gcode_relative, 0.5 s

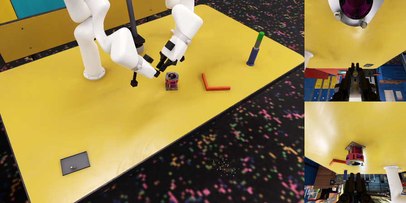R 406 -139 910, 0 71 -71, -100 0 0, 4. L 406 -95 936, 0 -71 -71, 100 0 -1, 19. Camera 1148 -682 1674, -56 40 -73, 57 82 1

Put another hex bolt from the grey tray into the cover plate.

T1 G91 G1 X0.0 Y0.0 Z0.0 A0.0 B0.0 C0.0 S0.0
T2 G91 G1 X0.4 Y-2.5 Z-2.8 A0.1 B0.1 C0.0 S0.7
